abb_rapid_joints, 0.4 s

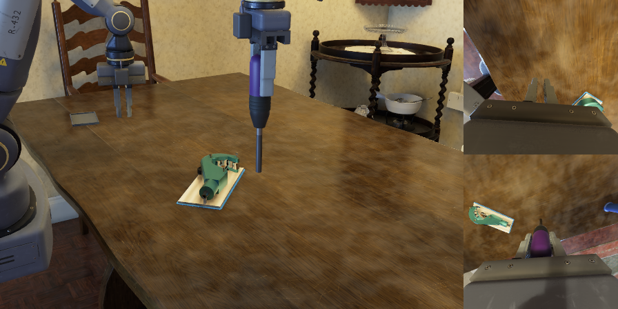R joints 1 17 -7 75 -18 85 10, 471 -352 300, 0 0 -100, -28 -96 0, 35. L joints -34 30 -32 107 -6 48 80, 433 170 123, 0 -1 -100, 94 -34 0, 13. Torso joints 456. Base. Camera -16 -1023 511, 50 78 -37, 84 -54 1
T_ROB_R: MoveAbsJ [1.4,17.2,-6.5,75.1,-18.1,85.2,10.2], vmax, fine, tool0;
T_ROB_R: g_MoveTo 35.4;
T_ROB_L: MoveAbsJ [-34.0,30.2,-31.6,107.4,-5.9,48.3,79.5], vmax, fine, tool0;
T_ROB_L: g_MoveTo 12.8;
Set_torso [456.4];
Set_base [0.0,0.0,0.0];

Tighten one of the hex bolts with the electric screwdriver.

T_ROB_R: MoveAbsJ [-8.9,22.6,-5.2,75.1,-18.2,84.2,33.8], vmax, fine, tool0;
T_ROB_R: g_MoveTo 0.7;
